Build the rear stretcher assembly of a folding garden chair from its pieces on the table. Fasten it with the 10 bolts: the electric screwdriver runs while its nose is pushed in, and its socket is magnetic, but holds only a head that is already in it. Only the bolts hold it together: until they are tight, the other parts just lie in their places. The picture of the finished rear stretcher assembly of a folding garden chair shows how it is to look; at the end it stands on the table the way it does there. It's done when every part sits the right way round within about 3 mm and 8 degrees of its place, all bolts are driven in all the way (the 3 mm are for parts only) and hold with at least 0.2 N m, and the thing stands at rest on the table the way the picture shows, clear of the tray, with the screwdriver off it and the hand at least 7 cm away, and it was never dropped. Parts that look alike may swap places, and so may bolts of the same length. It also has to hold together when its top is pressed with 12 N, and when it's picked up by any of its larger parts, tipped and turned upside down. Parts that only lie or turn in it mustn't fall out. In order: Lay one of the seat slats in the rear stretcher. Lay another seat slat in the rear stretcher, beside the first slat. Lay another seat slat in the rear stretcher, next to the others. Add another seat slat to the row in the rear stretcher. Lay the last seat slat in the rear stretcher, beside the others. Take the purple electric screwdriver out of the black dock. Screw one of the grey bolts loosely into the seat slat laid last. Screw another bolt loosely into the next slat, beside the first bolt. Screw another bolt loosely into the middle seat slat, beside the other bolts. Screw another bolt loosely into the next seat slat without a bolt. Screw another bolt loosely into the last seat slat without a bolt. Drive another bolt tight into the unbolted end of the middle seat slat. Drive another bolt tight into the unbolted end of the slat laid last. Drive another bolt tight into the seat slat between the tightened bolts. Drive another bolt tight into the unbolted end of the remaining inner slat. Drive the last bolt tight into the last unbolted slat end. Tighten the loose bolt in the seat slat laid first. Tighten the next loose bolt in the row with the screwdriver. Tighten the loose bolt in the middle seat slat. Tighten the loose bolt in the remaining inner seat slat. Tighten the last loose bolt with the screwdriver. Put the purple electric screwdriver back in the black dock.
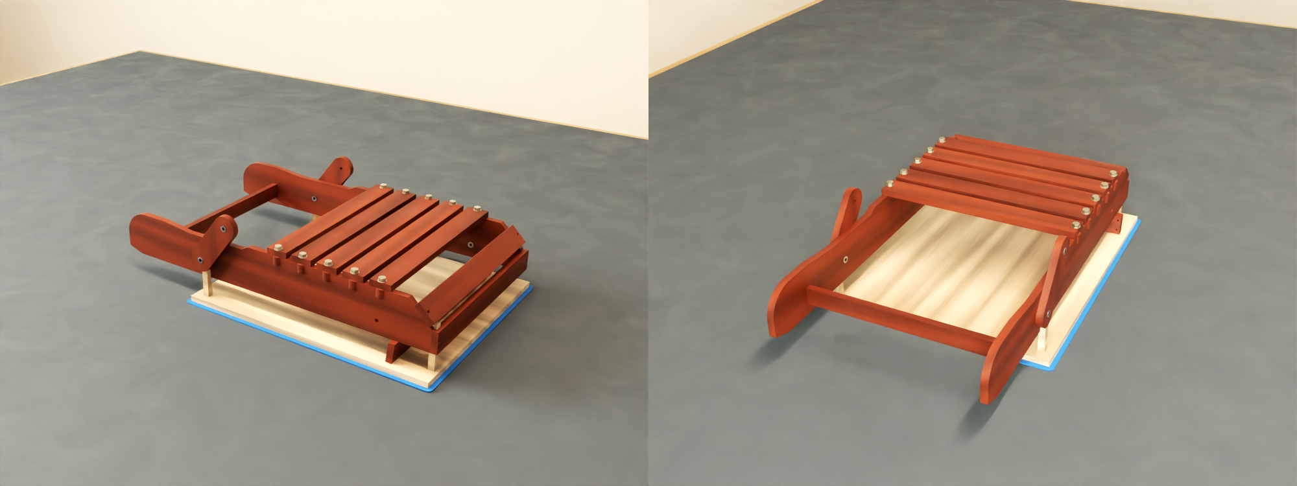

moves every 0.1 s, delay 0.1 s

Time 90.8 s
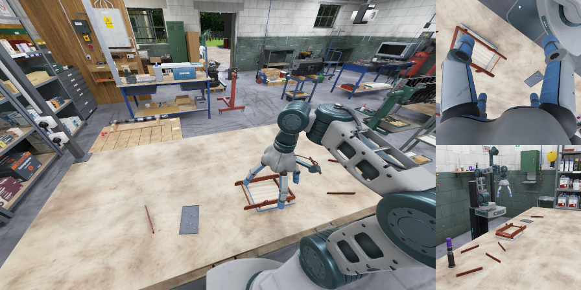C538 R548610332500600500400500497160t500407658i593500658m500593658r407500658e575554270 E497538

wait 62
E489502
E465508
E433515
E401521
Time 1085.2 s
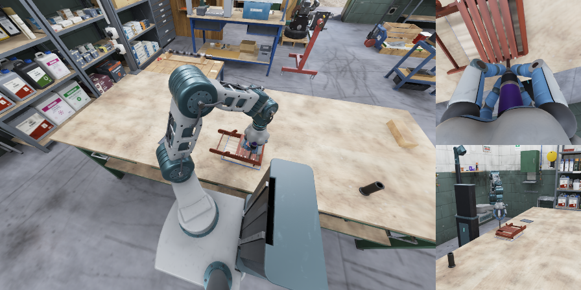C553 R543651353503600500520499402021t500480655i519500656m500520655r481500654e483553326 E425554

Ri462501471
Ri462501471
Ri462501471r535501476
Ri462501471r535501476
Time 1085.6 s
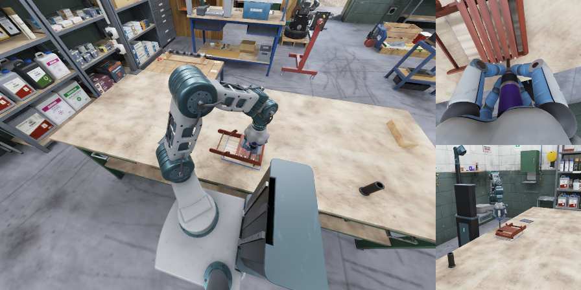C553 R543651353503600500520499402021t500480655i519500656m500520655r481500654e483553326 E425554

Ri462501471
R500504499i462501471
Ri462501471
Ri462501471
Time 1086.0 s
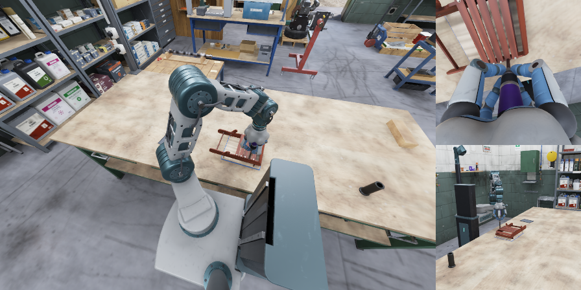C553 R543652353503600500520499402021t500480655i519500656m500520655r481500654e484553326 E425554

Ri462501471
Ri462501471
Ri462501471
R499504500i462501471
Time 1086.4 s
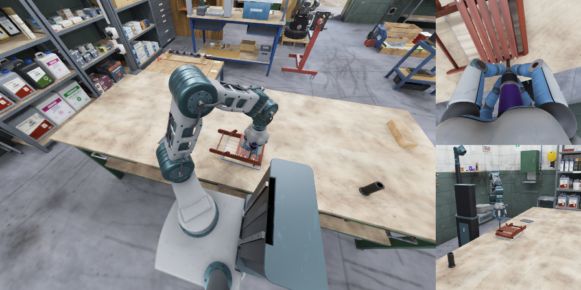C553 R543652353503600500520500402021t500480655i519500656m500520655r481500654e484553326 E425554

Ri462501471
Ri462501471
Ri462501471
R500503500i462501471
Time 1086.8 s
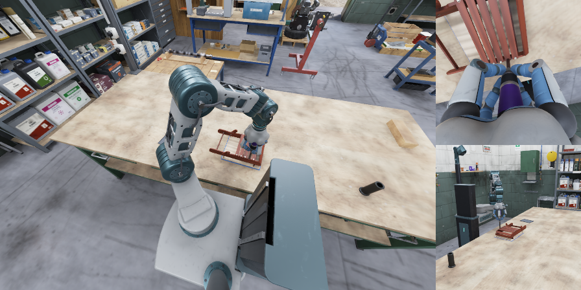C553 R543652353503600500520500402021t500480655i519500656m500520655r481500654e484553326 E425554

R500503500i462501471
Ri462501471
Ri462501471
Ri462501471
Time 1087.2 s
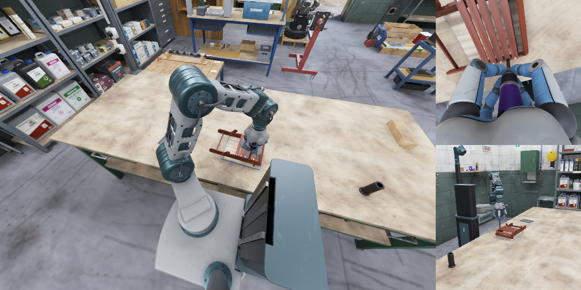C553 R543652353503600500520499402021t500480655i519500656m500520655r481500654e484553326 E425554

Ri462501471
Ri462501471
Ri462501471
Ri462501471
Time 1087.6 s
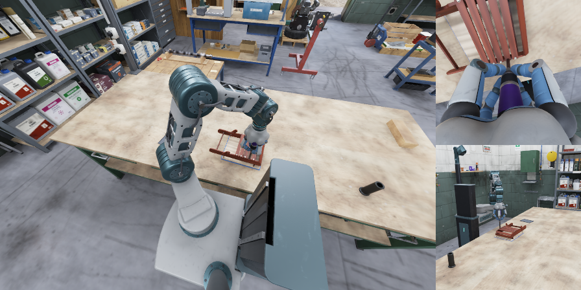C553 R543652353503600500520499402021t500480655i519500656m500520655r481500654e484553326 E425554

Ri462501471
Ri462501471
R499502500i462501471
R499499500i462501471
R499498500i462501471r535501475
R500497499i462501471r535501475
